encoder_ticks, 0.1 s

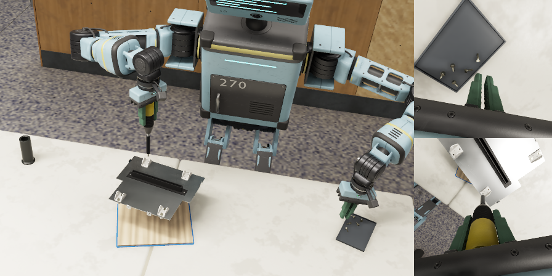R joints 116 66 -78 127 -78 102 8, 373 -289 305, 0 0 -100, 82 -58 0, 35. L joints 99 77 -106 113 -99 57 47, 388 386 50, 4 -15 -99, 17 -97 16, 7. Torso joints 448. Base. Camera 1718 47 1291, -79 -8 -60, -16 98 7
3372,2794,1162,3498,1156,3205,2143,35,3172,2923,836,3328,922,2701,2578,7,448,0,0,2048

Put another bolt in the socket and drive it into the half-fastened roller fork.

3373,2794,1163,3496,1159,3206,2143,25,3164,2944,833,3326,869,2747,2668,8,448,0,0,2048
